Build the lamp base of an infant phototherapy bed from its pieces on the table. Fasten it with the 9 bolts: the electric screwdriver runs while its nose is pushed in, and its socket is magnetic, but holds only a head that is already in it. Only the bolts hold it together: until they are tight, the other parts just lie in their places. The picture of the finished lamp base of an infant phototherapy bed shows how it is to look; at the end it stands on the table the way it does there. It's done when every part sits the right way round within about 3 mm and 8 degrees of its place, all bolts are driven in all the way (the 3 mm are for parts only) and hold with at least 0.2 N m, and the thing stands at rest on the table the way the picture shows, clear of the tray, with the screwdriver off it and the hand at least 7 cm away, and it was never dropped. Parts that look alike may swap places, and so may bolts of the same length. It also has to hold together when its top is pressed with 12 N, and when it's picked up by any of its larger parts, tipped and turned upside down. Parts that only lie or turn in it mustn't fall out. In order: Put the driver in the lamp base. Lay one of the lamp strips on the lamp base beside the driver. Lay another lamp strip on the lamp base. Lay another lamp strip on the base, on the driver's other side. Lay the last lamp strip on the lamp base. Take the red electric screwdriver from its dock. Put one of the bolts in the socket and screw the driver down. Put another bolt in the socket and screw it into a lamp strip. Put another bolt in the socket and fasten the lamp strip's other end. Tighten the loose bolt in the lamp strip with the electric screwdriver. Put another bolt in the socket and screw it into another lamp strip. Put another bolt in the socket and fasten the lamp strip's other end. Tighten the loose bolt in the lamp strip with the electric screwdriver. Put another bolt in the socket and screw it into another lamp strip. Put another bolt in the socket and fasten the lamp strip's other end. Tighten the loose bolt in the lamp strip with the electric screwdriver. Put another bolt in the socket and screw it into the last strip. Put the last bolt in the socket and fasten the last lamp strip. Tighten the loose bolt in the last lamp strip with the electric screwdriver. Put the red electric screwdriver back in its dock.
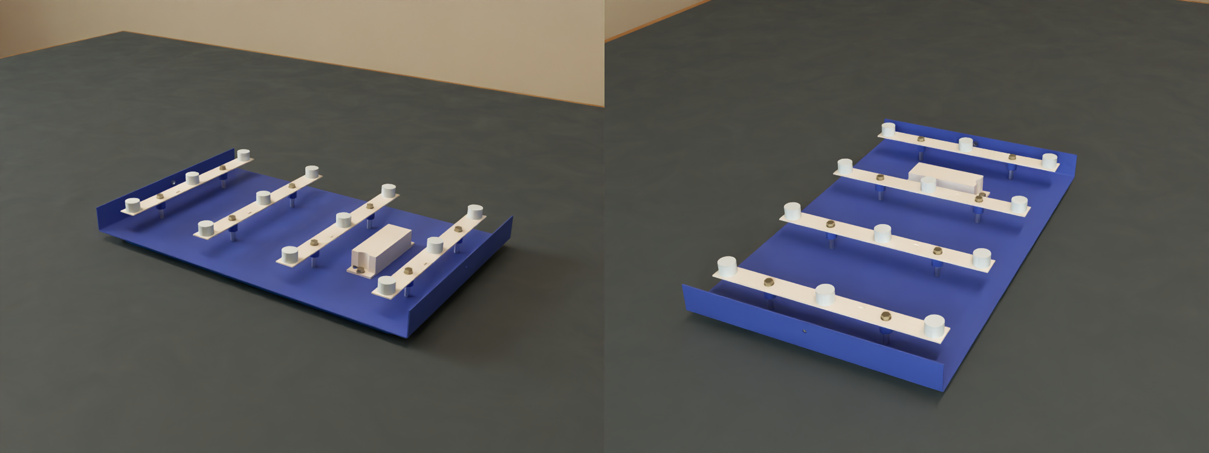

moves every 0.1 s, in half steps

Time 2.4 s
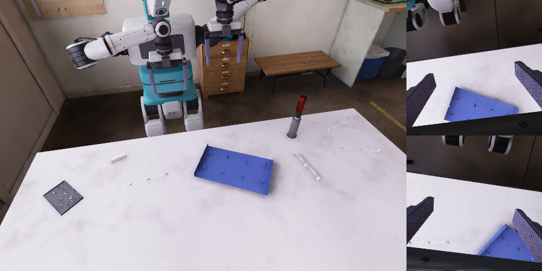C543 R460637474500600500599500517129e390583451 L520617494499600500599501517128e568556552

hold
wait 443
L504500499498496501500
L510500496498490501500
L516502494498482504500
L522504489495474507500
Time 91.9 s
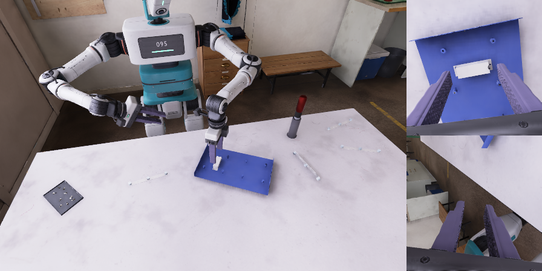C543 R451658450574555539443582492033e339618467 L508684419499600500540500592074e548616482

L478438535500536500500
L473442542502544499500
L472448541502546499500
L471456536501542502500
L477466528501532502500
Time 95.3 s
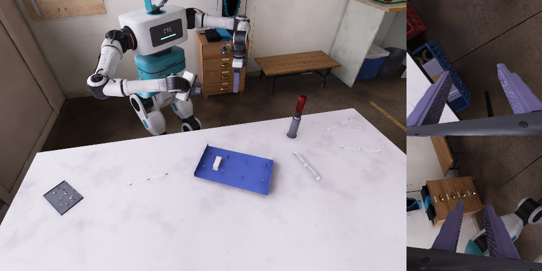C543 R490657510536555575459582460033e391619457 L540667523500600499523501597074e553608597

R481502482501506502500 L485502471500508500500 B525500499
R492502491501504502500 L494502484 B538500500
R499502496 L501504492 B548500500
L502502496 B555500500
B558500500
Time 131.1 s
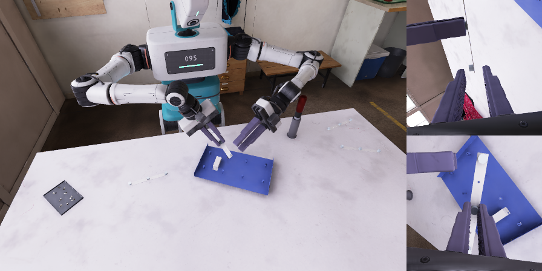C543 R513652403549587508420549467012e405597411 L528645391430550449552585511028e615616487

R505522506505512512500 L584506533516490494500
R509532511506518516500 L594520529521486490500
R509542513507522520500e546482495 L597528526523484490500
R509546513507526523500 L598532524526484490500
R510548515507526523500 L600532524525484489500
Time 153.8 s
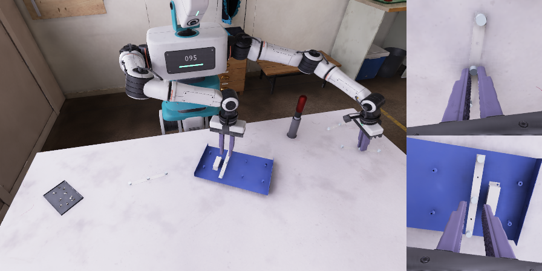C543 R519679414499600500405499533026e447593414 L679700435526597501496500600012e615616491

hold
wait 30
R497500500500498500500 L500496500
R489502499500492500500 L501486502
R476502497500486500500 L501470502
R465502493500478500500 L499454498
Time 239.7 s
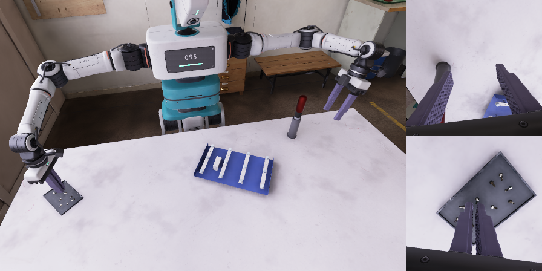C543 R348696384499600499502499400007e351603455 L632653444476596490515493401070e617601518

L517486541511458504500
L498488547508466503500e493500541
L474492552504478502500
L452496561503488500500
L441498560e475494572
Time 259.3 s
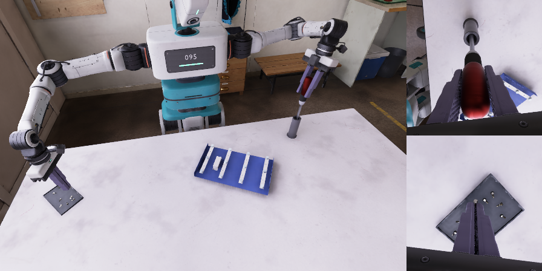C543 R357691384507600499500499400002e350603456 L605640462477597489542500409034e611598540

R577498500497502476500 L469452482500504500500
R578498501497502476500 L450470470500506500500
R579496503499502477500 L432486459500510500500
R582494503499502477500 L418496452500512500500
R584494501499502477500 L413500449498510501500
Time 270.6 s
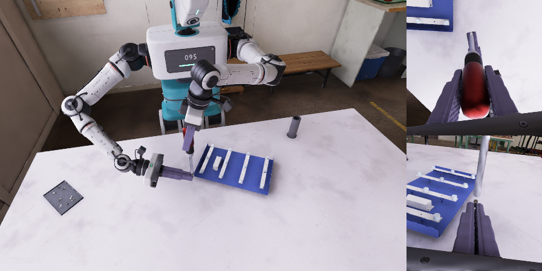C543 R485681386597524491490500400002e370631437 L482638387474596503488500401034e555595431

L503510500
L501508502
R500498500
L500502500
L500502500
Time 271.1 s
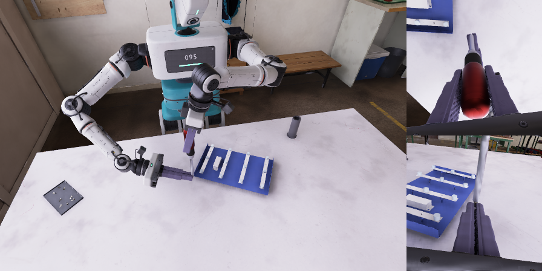C543 R485681386597524491490500400002e370631437 L483640387474596503488500401034e556596431

hold
R500498500499500498500
hold
hold
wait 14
L501502502500502500500
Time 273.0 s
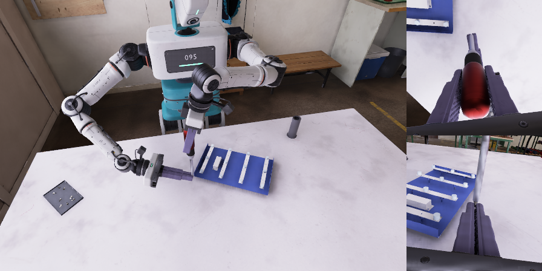C543 R485681386597524490490500400002e370631437 L483640387473596503488500401034e556596431

L501502502500506500500
L500500503502512499500
L498500501500522497500
L500500503499532498500
L503500503500540500500
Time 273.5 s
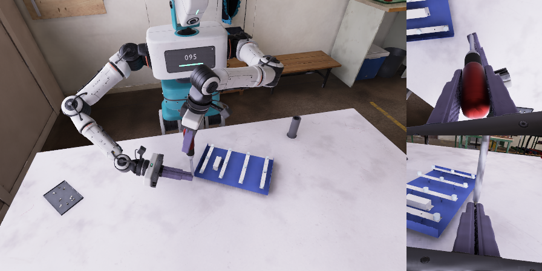C543 R485681386597524490490500400002e370631437 L483640387475596508468499405034e554596431

R500498500 L503500503500544500500
L503500503500546500500
L503500503500546500500
L503500503500544500500
L503500503500544500500
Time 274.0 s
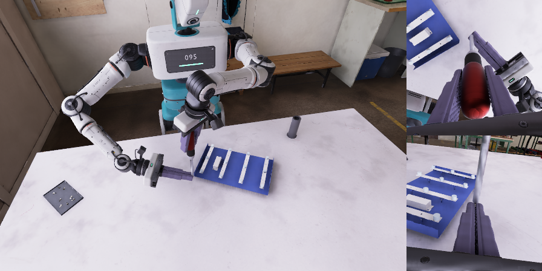C543 R485681386597523490490500400002e370631437 L484640388481596518430499428034e546595430

L503498503499546498500
L504498502500546500500
L504498502500540500500e470484502
L503498500500534500500
L501498502499524498500
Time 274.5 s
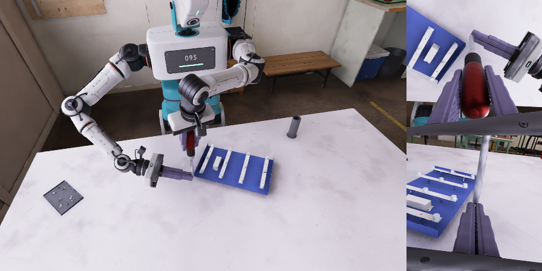C543 R485681386597523490490500400002e369632437 L484640388489596524409499460034e538592430

L500498503499516498500
hold
hold
hold
hold
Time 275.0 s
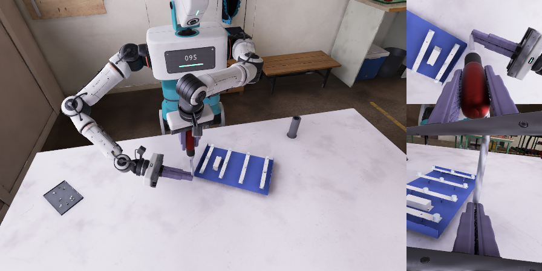C543 R485681386597523490490500400002e369631437 L484640388490597524407499464034e536591430

hold
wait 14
L502498499
hold
L500498500
hold
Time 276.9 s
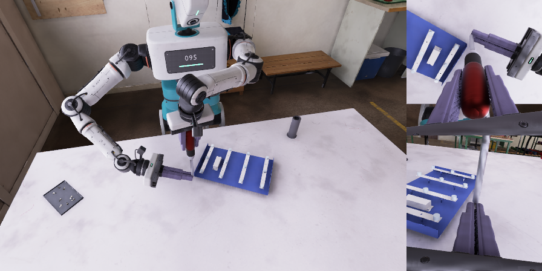C543 R485681386597523490490500400002e369632437 L484640388490597524407499464034e536591430

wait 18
R500500500500500500515
R500500500500500500510
hold
hold
hold
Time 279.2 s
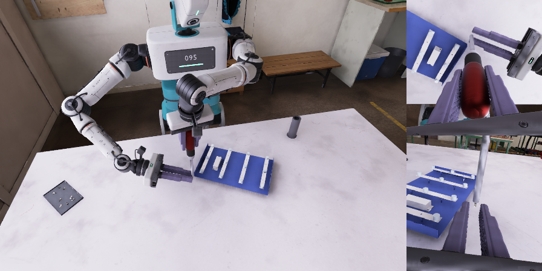C543 R485681386597523490490500400012e369632437 L484640388490597524407499464034e536591430

R496502501
R489502502 L500496500
R472502501498498504500 L501492502
R452504500494496508500e482470507 L504490505500502500500e508488501
R434506497488494516500 L510490515500504500500e527484500
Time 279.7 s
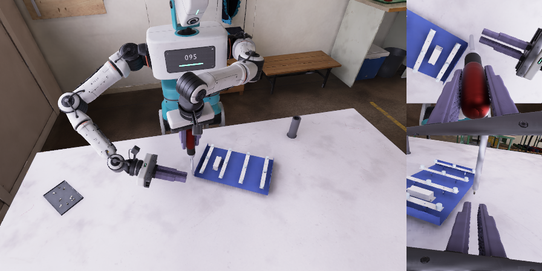C543 R476682386596527491492496400012e367628439 L485639389490597524406499465034e537590430

R419510496486492523497 L520494525500508500500e544484502
R410510494482488529506 L530500537500512500500e559482504
R406508489479488531500 L536502548500516500500e569482509
R403508489481488533500 L542506554500518500500
R403508492481488533500 L542508557502520499500
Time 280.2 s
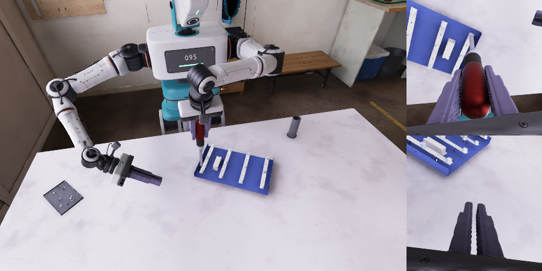C543 R451684383585552493506477403008e359616444 L494640401494597524402499478034e554587432

R400508492481486533500 L542508557502520499500
R397508492482484531500 L542506557502518499500e558496515
R399506490482482531500 L543506555503518500500e555482521
R401506490485480532500 L545506554503520500500
R401510493488480532500 L542508554502520499500
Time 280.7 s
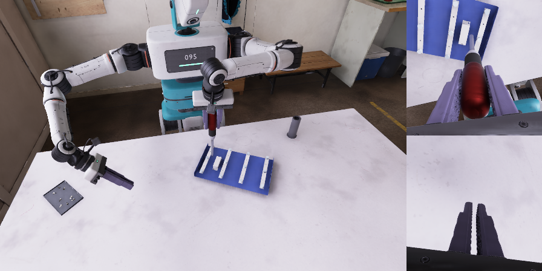C543 R425686381569572495528467410008e354609449 L505643416498597525400500495034e570585437

R400510492488480532500 L539506554502518499500
R398510493487478530500 L532510546502516499500
R397508492487478530500 L526518536502512499500
R396506490488478532500 L515526524503508500500
R394504491491476532500 L508530512
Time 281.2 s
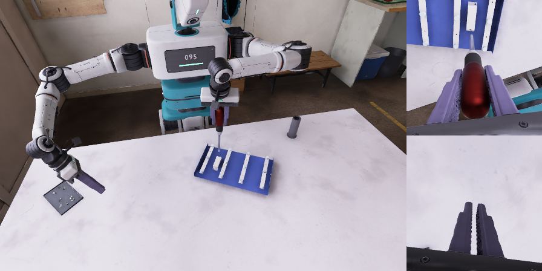C543 R393689378544590497558469425008e353607451 L513649428502597526400500509034e579588441

R396502490494476532500e505488490 L505532506
R396502487495476531500 L503530503
R396504487498474531500 L501524502
R397506489498474531500 L500516500
R403506489497474530500 L498506501
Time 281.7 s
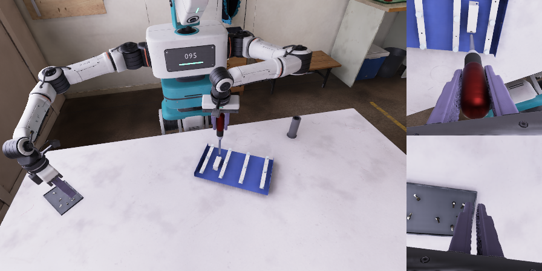C543 R363690374517599500581487443008e355605447 L513656428502596526400500508034e581591441

R408506492497476530500 L498500501
R427512495497480524500
R445522495499486517500
R468524496499492511500
R490520498
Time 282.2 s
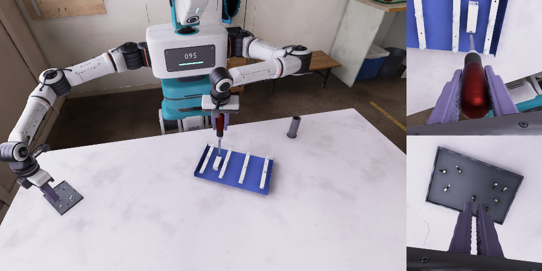C543 R348694373500600500589500455008e357606445 L513656428502596526400500508034e580591441

R500514500
R502506499
hold
hold
hold
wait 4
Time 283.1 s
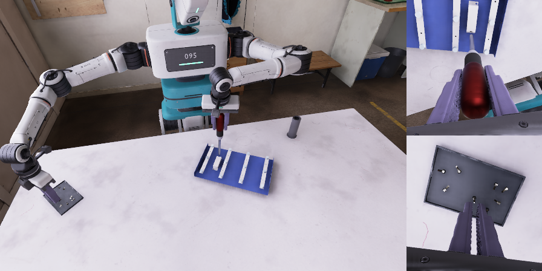C543 R348696373500600500589500455008e357607444 L513656428502596526400500508034e580591441

hold
hold
hold
hold
hold
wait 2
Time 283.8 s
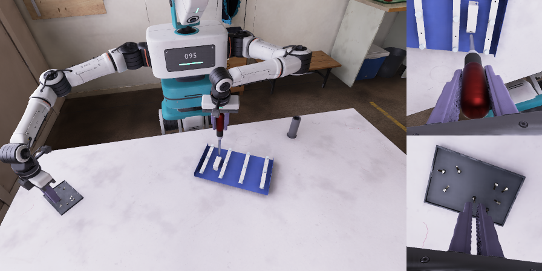C543 R348696373500600500589500455008e357607444 L513656428502596526400500508034e580591441

hold
hold
hold
hold
hold
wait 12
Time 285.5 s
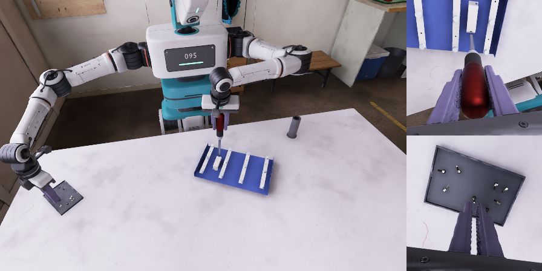C543 R348696373500600500589500455008e357607444 L513656428502596526400500508034e580591441

hold
hold
hold
hold
hold
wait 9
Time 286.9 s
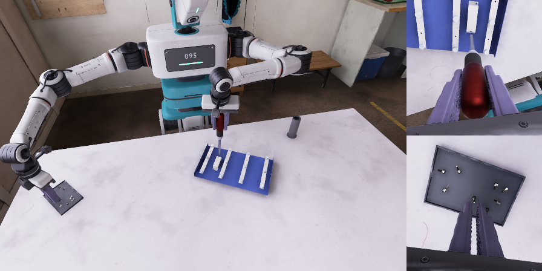C543 R348696373500600500589500455008e357607444 L513656428502596526400500508034e580591441

hold
hold
hold
hold
hold
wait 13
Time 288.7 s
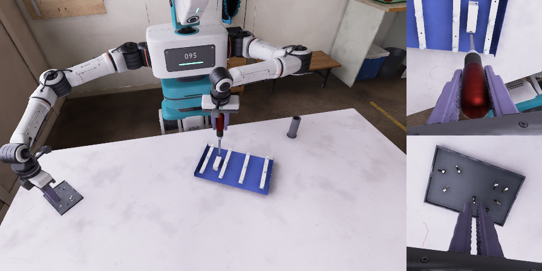C543 R348696373500600500589500455008e357607444 L513656428502596526400500508034e580591441

hold
hold
hold
hold
hold
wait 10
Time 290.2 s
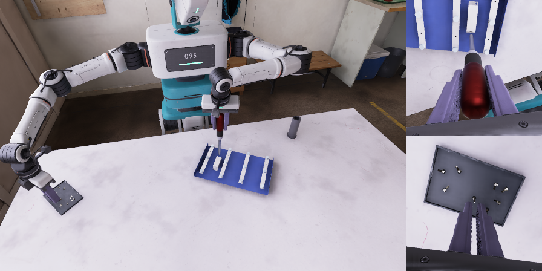C543 R348696373500600500589500455008e357607444 L513656428502596526400500508034e580591441

hold
hold
hold
hold
hold
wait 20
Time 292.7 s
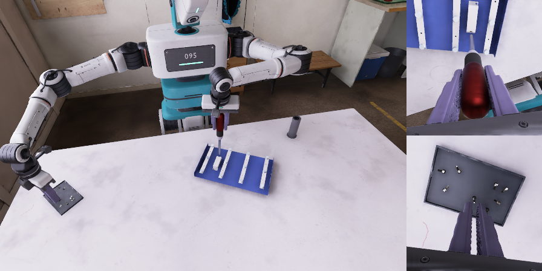C543 R348696373500600500589500455008e357607444 L513656428502596526400500508034e580591441

R500502500 L499500498
R498506501 L500502497
R498510501 L502506496
R498514501 L502506496
R498518501 L500506497
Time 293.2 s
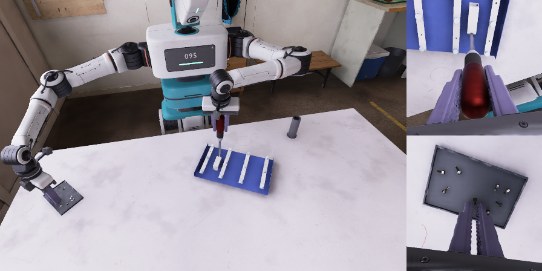C543 R348698373500600500589500455008e357608444 L513657427502596526400500508034e580592441

R498518501 L500506497
R499514498 L500504497
R499508498500500500492 L499504498
R502504499
L500502500
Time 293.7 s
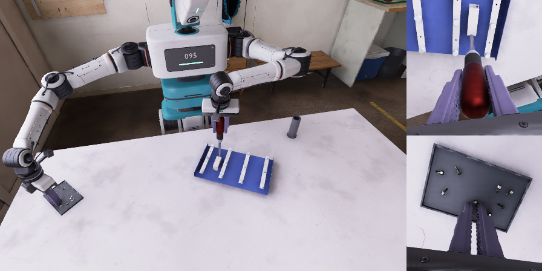C543 R348701373500600500589500455008e358609443 L513659427502596526400500508034e580593441

L500504500
L500506500
R500502500
L499500498
hold
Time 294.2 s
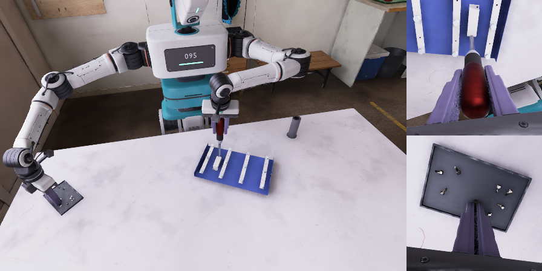C543 R348701373500600500589500455002e358609443 L513660427502596526400500508034e580594441

hold
hold
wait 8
L500498500497500500500
hold
hold
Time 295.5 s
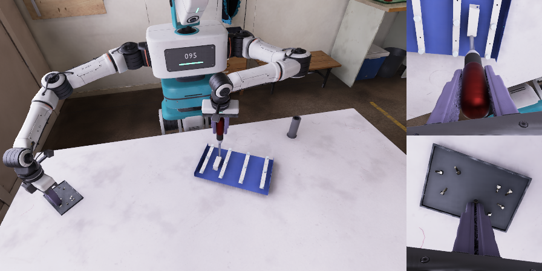C543 R348701373500600500589500455002e358609443 L513660427502597526400500508034e580593441

hold
hold
hold
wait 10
R500496500
R500488500 L500500497
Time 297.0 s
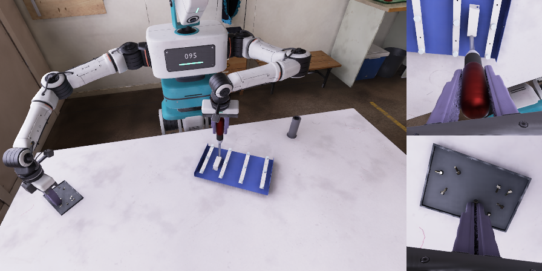C543 R348700373500600500589500455002e358609443 L513660427503597526400500508034e580593441

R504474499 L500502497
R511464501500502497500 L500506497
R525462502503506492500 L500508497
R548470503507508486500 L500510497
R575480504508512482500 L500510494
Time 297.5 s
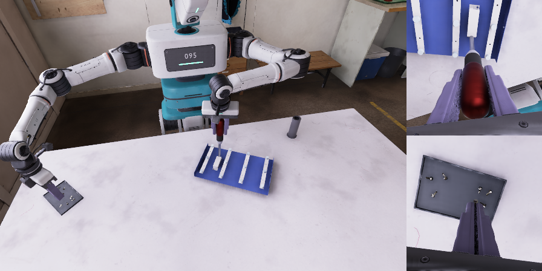C543 R356691373507600502587495451002e357606444 L513661427503596527400500509034e580594440

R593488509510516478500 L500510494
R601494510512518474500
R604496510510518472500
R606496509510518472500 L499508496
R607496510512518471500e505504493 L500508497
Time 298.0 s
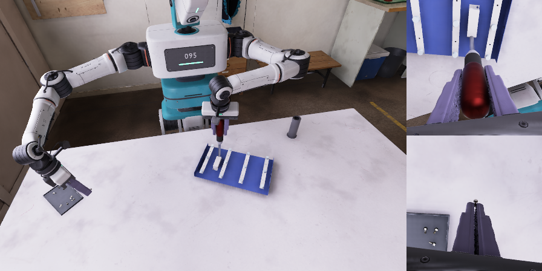C543 R385690377532594509574481435003e358608443 L513661427503596527400500509034e580594440

R607494510513516473500
R606492509515516474500 L500508497
R604494510515516474500
R603494511517516474500
R603494511517514474500
